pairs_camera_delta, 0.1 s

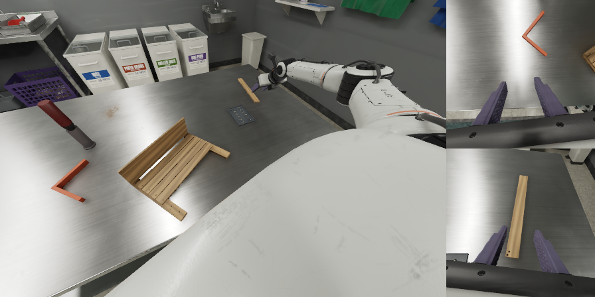R 201 -338 842, -20 -7 98, 96 -23 18, 56. L -536 112 232, -10 48 87, 87 -38 31, 56. Base. Head -39 51. Camera 506, 0 -63 -78

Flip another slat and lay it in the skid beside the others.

R: position x=-2 y=+15 z=+7 rotation rx=+0.0 ry=-0.1 rz=+0.7 grip=-6 | base forward=+0 left=+0 turn_left=+0.0
